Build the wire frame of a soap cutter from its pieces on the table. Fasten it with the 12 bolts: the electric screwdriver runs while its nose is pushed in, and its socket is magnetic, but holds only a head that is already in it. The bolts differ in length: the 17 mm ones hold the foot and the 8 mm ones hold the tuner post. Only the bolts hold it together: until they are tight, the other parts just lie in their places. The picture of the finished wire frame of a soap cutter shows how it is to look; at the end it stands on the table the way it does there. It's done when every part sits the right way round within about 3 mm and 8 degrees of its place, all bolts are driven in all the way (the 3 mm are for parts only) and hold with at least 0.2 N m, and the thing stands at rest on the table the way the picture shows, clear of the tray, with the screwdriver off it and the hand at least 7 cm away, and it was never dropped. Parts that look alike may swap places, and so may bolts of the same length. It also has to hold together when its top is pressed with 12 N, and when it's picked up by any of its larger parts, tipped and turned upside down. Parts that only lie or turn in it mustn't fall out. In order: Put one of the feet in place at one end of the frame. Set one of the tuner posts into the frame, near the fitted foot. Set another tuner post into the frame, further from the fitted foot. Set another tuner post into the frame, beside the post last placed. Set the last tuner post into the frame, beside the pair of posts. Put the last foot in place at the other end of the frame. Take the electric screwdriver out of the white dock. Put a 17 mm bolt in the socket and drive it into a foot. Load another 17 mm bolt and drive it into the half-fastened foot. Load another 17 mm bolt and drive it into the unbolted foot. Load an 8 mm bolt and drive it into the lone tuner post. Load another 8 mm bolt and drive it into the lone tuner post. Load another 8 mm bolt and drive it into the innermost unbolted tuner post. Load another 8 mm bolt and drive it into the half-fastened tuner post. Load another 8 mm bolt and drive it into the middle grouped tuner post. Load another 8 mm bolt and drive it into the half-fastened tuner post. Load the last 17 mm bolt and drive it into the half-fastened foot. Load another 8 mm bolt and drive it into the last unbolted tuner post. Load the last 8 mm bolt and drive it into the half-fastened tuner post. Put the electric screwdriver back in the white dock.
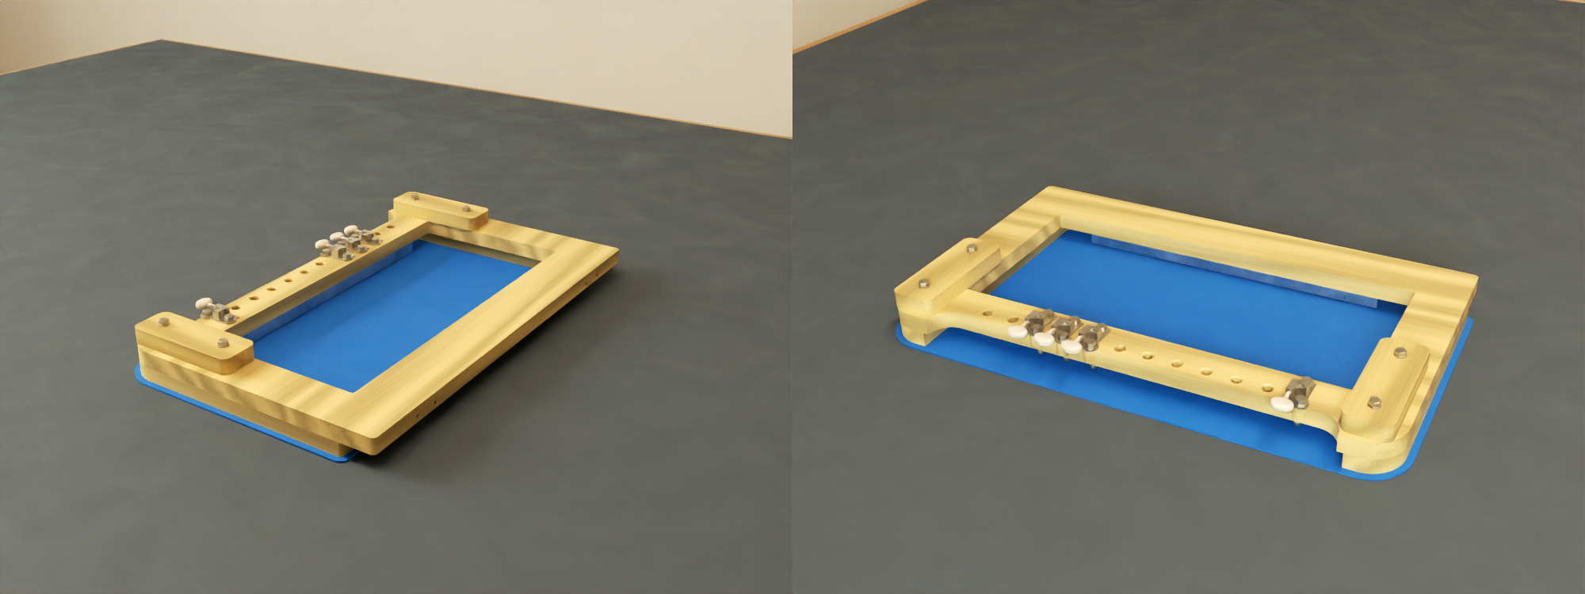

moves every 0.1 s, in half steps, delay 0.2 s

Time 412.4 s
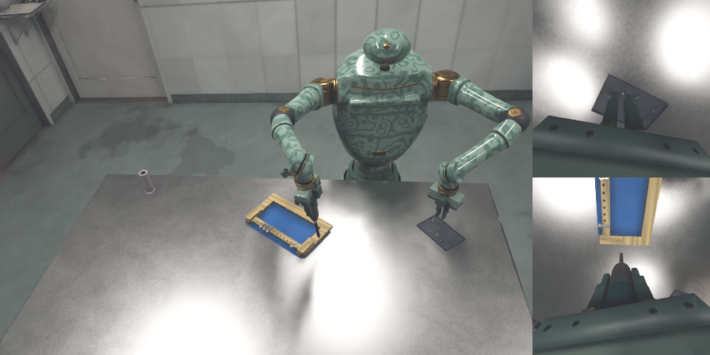C541 R507764502509600503543494590036e490716572 L631809526499600499570500429012e691730561

R473512493496500510500
R488514498
R498510502500500502500
R501506504
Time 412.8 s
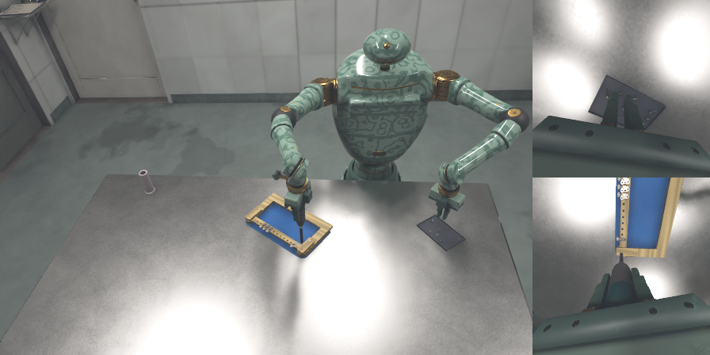C541 R498767499499600500544500590036e491715571 L632809526501600500571500430012e690730560

hold
R500498502
hold
hold
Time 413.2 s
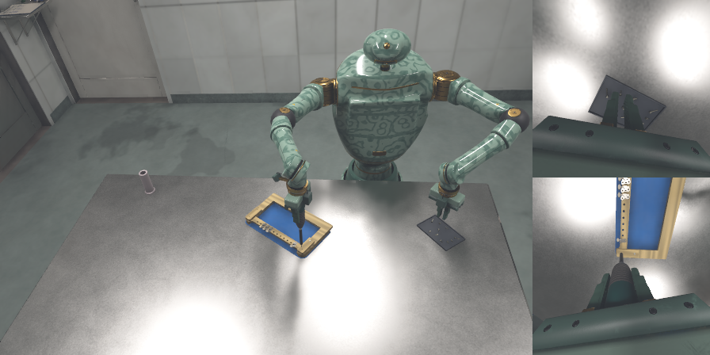C541 R498769499499600501544500590036e490716572 L632809526501600500571500430012e690730560

hold
hold
hold
hold
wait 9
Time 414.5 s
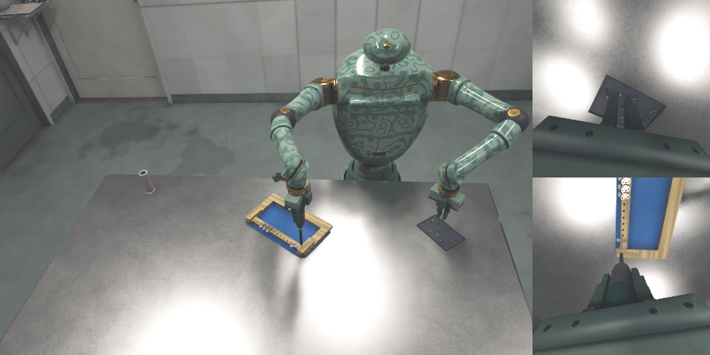C541 R498769499499600501544500590036e490717572 L632809525501600500571500430012e690730560

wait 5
R502498500
R502502498
R500506500
R500504500
hold
hold
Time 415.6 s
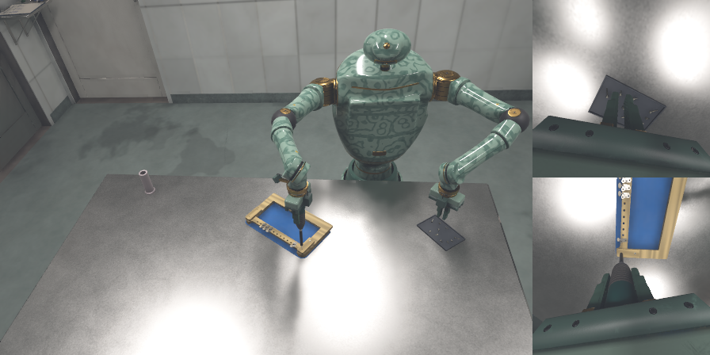C541 R498770499499600501544500590036e490717571 L632809525501600500571500430012e690730560

R502498502
hold
R502500502
R501500504
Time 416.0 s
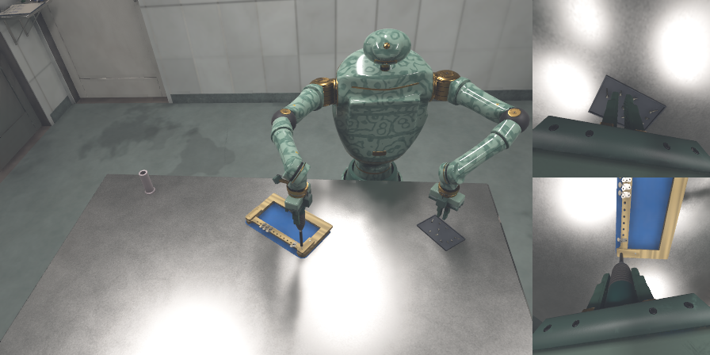C541 R498771499499600501544500590036e490718571 L632809526501600500571500430012e690730560

hold
R497498504
R496498501
hold
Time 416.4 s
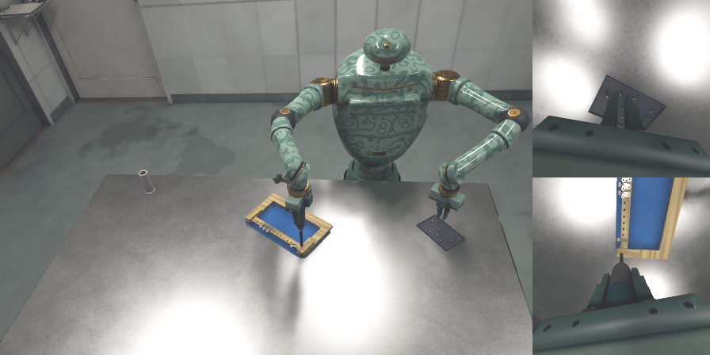C541 R498771499499600500544501590036e490718571 L632809526501600500571500430012e690730560

R500498498
R502498498
R504498499
R504498503
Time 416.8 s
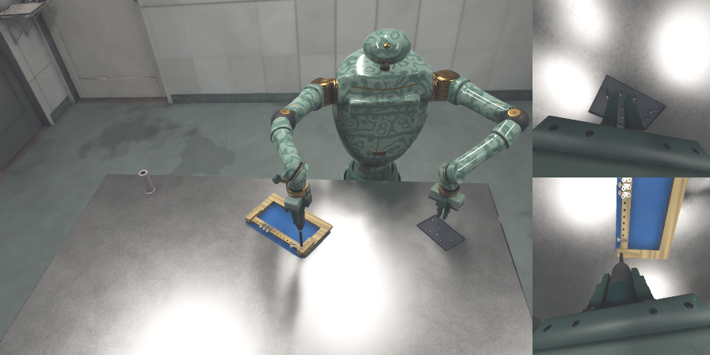C541 R498771499499600501544500590036e490718571 L632809526501600500571500430012e690730560

R503498507
R499498506
R497498506
R494498501
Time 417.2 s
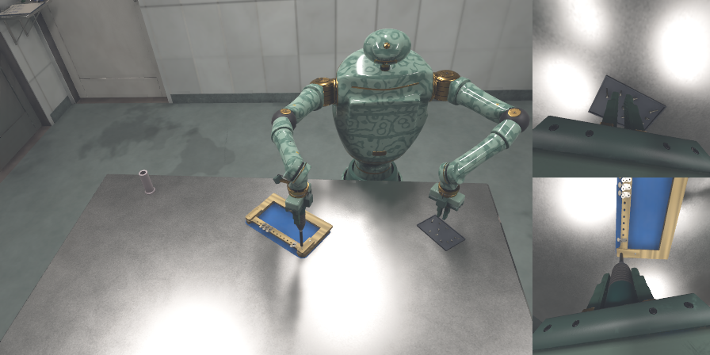C541 R498771499498600500544500590036e490717571 L632809526501600500571500430012e690730560

hold
R500498500
R504498501
hold
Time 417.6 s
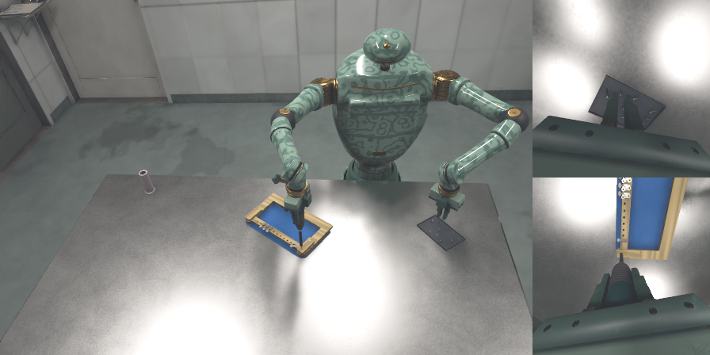C541 R497771499499600501544500590036e490718571 L632809526501600500571500430012e690730560

hold
hold
hold
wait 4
R502496500
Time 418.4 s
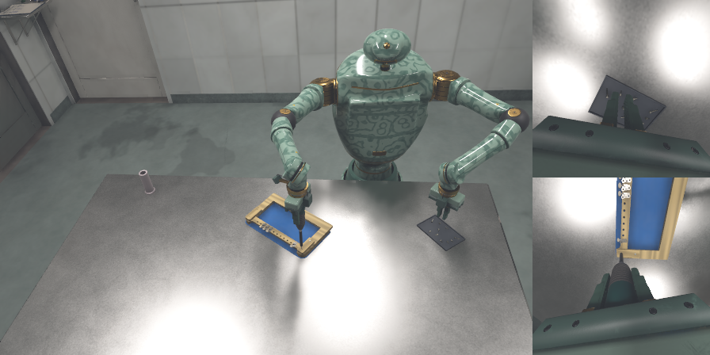C541 R498771499499600501544500590036e490718571 L632809526501600500571500430012e690730560

hold
R502498500
R500498500
hold
R498496502
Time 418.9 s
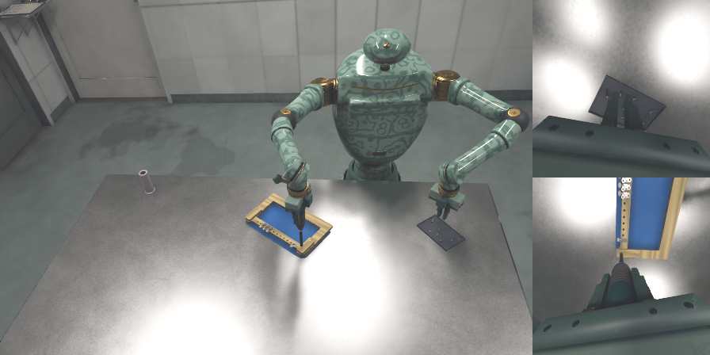C541 R498771499498600501544500590036e491717571 L632809526501600500571500430012e690730560

R497498504
R499498504
R503498505
R506498503
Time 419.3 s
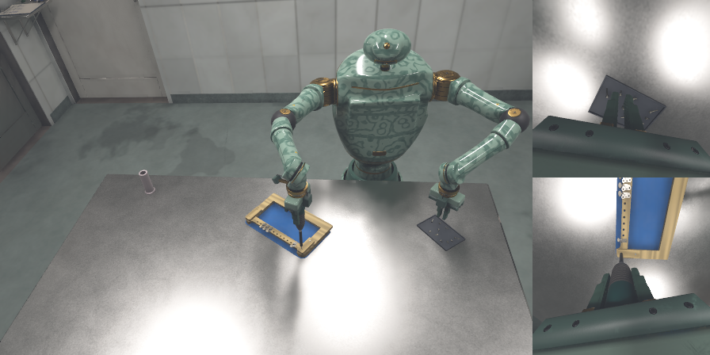C541 R497771499499600501544500590036e490718571 L632809526501600500571500430012e690730560

R504498501
R503498496
R499498496
R496498497
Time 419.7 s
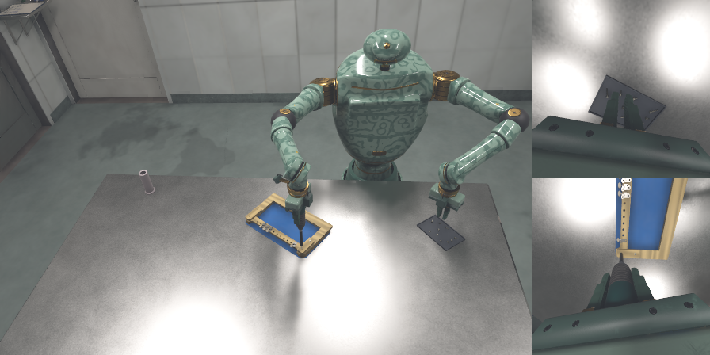C541 R498771499498600501544500590036e490717571 L632809526501600500571500430012e690730560

R495496503
R495498507
R499498508
R505498507
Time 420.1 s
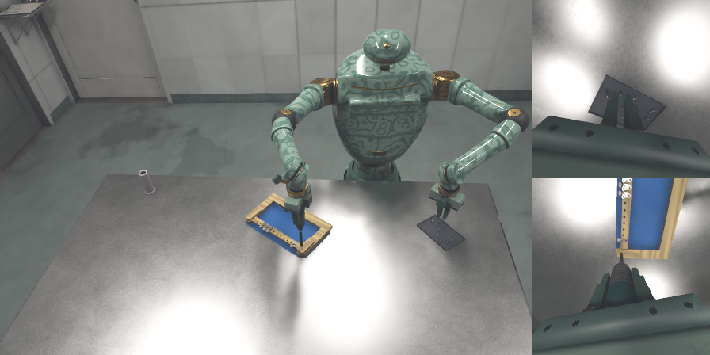C541 R497771499499600501544500590036e491718571 L632809526501600500571500430012e690730560

R508498503
R507498497
R503496494
R499498494
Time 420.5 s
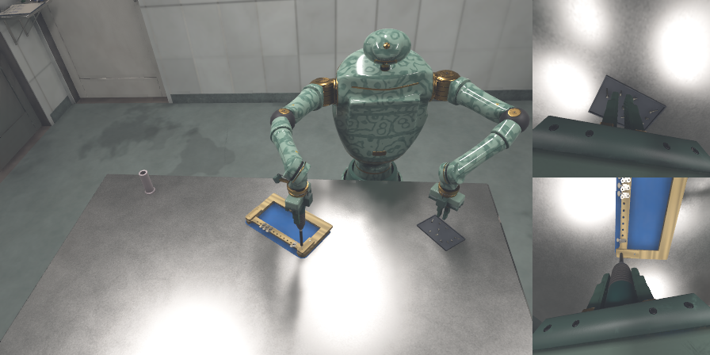C541 R498771499498600501544500590036e489717572 L632809526501600500571500430012e690730560

R496498497
R498498502
R497498504
hold
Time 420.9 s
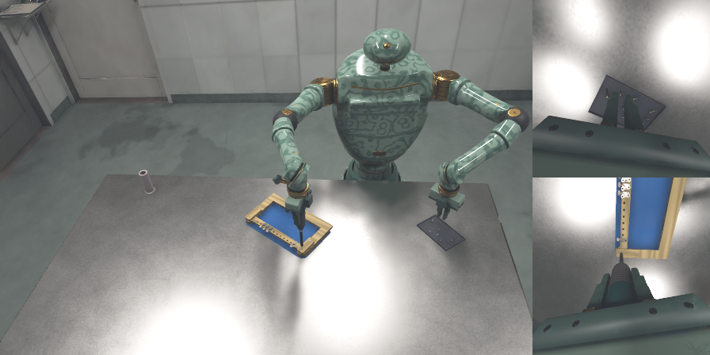C541 R498771499499600502544499590036e492718570 L632809526501600500571500430012e690730560

hold
hold
hold
hold
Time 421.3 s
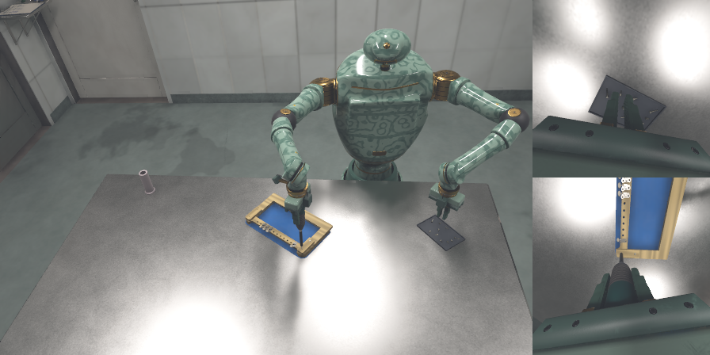C541 R498771499499600501544499590036e491718571 L632809526501600500571500430012e690730560

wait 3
R500496500
R500494500
R500492500
R502490502
R502490502
R502490502
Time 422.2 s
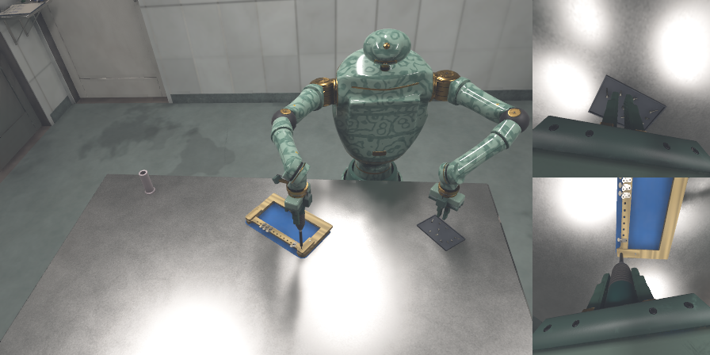C541 R498770499499600501544500590036e491717571 L632809525501600500571500430012e690730560

R500490502 L500500502
R500492502
hold
hold
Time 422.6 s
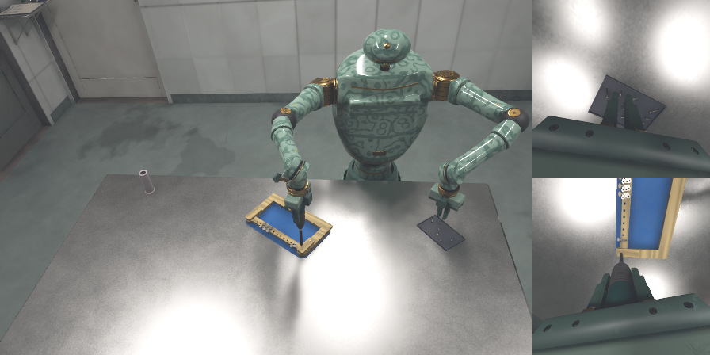C541 R498769499499600501544500590036e491717571 L632809526501600500571500430012e690730560

hold
hold
hold
hold
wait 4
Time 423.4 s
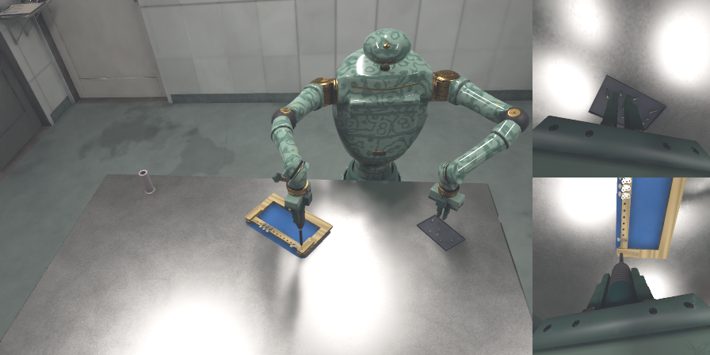C541 R498769499499600501544500590036e491717571 L632809526501600500571500430012e690730560

hold
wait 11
R502500502
R502504500
R500504500
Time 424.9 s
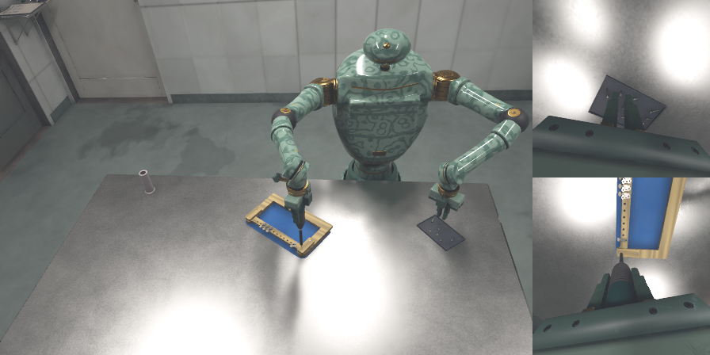C541 R498769499499600501544500590036e491717571 L632809526501600500571500430012e690730560

R500502502
hold
R500498502
R502498500
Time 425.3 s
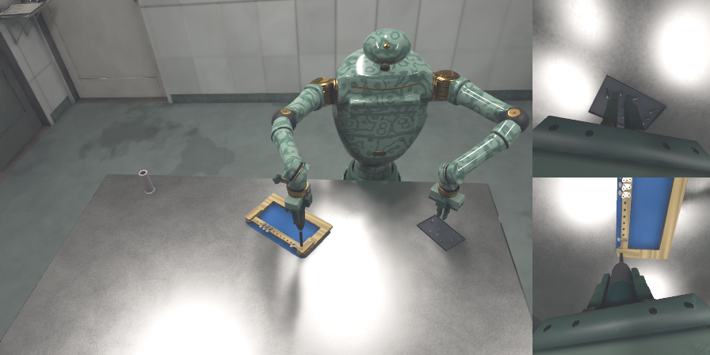C541 R498770499499600501544500590036e491717571 L632809526501600500571500430012e690730560

R504500501
hold
R501500504
R499498504
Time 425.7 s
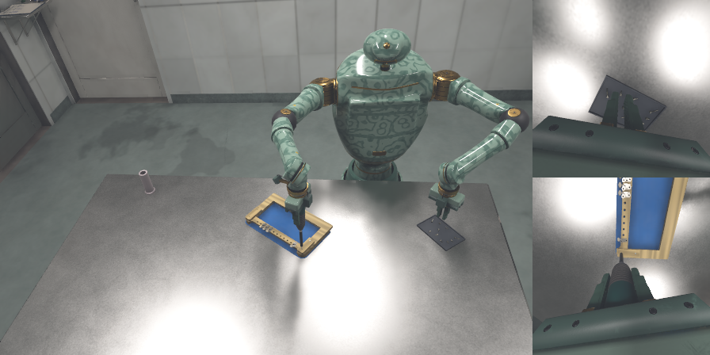C541 R498771499498600501544500590036e491718571 L632809526501600500571500430012e690730560

R497498504
R498498502
R498498500
R500498498
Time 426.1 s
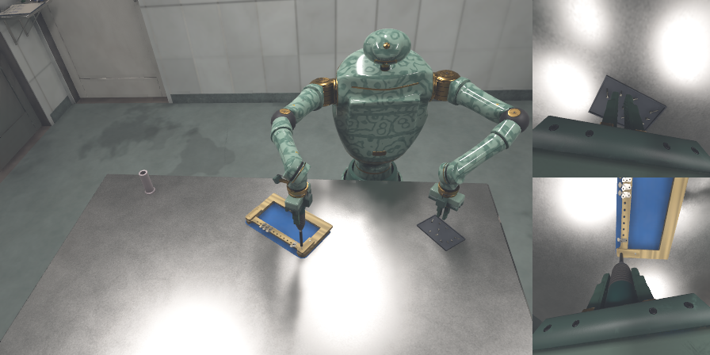C541 R498771499499600500544500590036e490718571 L632809526501600500571500430012e690730560

R502498498
R504498501
R505498505
R503498507
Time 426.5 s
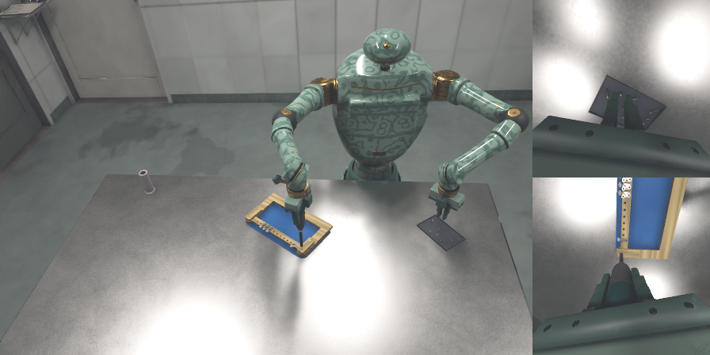C541 R498771498499600501544500590036e491718571 L632809526501600500571500430012e690730560

R497498506
R495498503
R494498501
R496498499
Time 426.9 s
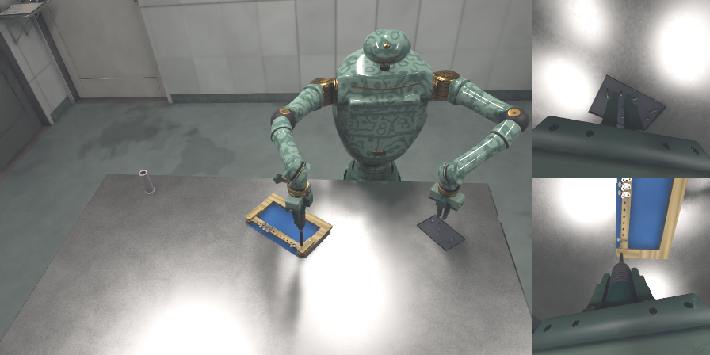C541 R498771499498600500544501590036e490717572 L632809526501600500571500430012e690730560

R502498500
R504498501
hold
hold
